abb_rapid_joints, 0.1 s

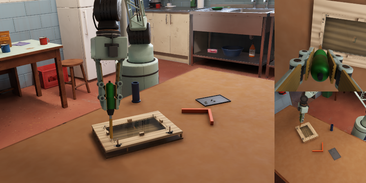R joints 115 39 90 0 36 -29, -358 -837 168, -11 -23 -97, 99 6 -12, 31. Torso joints 5. Base. Camera -535 -1809 574, 26 90 -35, 95 -30 -5
MoveAbsJ [115.0,38.5,90.0,-0.2,36.4,-29.1], vmax, fine, tool0;
g_MoveTo 31.4;
Set_torso [5.2];
Set_base [0.0,0.0,0.0];

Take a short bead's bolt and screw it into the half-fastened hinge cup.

MoveAbsJ [114.8,38.0,89.2,-1.0,38.1,-28.4], vmax, fine, tool0;
g_MoveTo 20.0;
Set_base [0.1,0.0,0.0];
